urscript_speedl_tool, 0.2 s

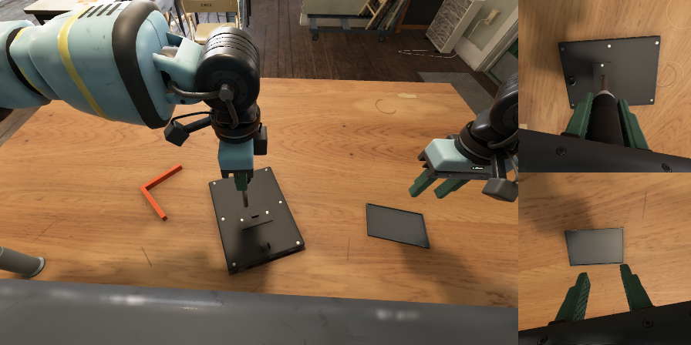R 337 376 228, 0 100 -1, -100 0 6, 40. L -33 343 241, 0 100 0, -2 0 100, 31. Base. Head 3 54. Camera 557, 0 81 59, 100 0 0

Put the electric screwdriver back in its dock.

speedl(in_tool([0.000, 0.000, 0.000, 0.00, 0.00, 0.00]), a=5) # right
rq_move(162) # right
speedl(in_tool([0.219, -0.048, -0.036, 0.00, 0.00, 0.00]), a=5) # left
rq_move(253) # left
set_base([0.000, 0.000, 0.00])
set_head([0.00, 0.00])
